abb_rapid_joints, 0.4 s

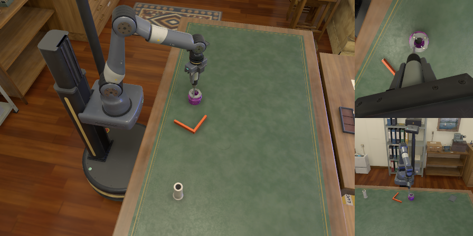R joints -18 24 86 0 70 55, 462 134 204, 0 0 -100, 60 80 0, 32. Torso joints 430. Base. Camera 555 -859 1205, -11 58 -80, 98 19 0
MoveAbsJ [-18.4,23.6,86.4,-0.4,69.8,55.4], vmax, fine, tool0;
g_MoveTo 32.4;
Set_torso [430.0];
Set_base [0.0,0.0,0.0];

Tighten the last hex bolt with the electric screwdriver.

MoveAbsJ [-18.5,23.3,86.3,-0.5,70.3,55.5], vmax, fine, tool0;
g_MoveTo 0.0;
Set_base [0.0,-0.1,0.0];
